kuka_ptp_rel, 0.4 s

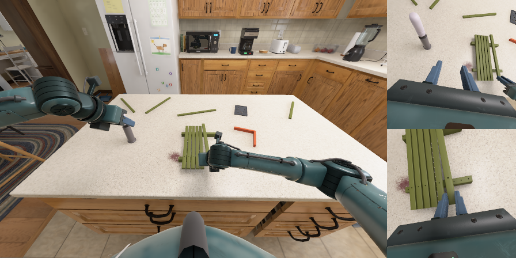R joints 59 30 -81 114 30 -87 -102, 471 -72 66, 55 2 -83, 4 -100 0, 17. L joints 106 69 -98 125 69 -66 -128, 490 248 261, 63 -11 -77, -17 -98 0, 45. Torso joints 355. Base. Head 0 39. Camera 115 0 534, 78 0 -63, 0 -100 0

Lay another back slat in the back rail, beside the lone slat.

R: PTP_REL {A1 -0.20, A2 0.02, A3 -0.19, A4 -0.24, A5 -0.26, A6 0.34, A7 0.03}
R: GRIP(8.1)
